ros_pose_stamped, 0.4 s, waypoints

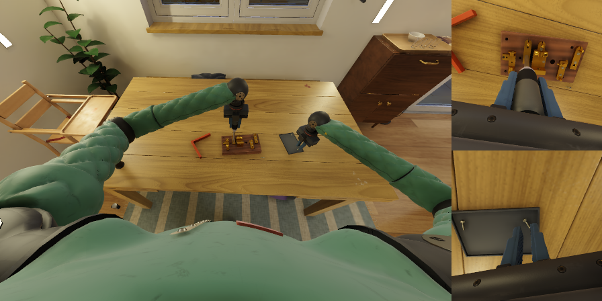R 644 -408 39, 0 0 -100, -91 -42 0, 13. L 660 -22 180, 1 0 -100, 0 -100 0, 31. Camera 132 -1 763, 54 3 -84, 4 -100 0
right_pose: {position: {x: 0.6439, y: -0.4083, z: 0.0391}, orientation: {x: 0.843, y: -0.538, z: -0.001, w: 0.000}}
right_gripper: {position: 0.0133}
left_pose: {position: {x: 0.6603, y: -0.0223, z: 0.1805}, orientation: {x: 1.000, y: 0.001, z: 0.003, w: 0.000}}
left_gripper: {position: 0.0308}

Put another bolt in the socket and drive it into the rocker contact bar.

right_pose: {position: {x: 0.6478, y: -0.4136, z: 0.0316}, orientation: {x: 0.838, y: -0.545, z: -0.002, w: 0.000}}
left_pose: {position: {x: 0.6599, y: -0.0220, z: 0.1767}, orientation: {x: 1.000, y: 0.002, z: -0.001, w: 0.002}}
left_gripper: {position: 0.0211}
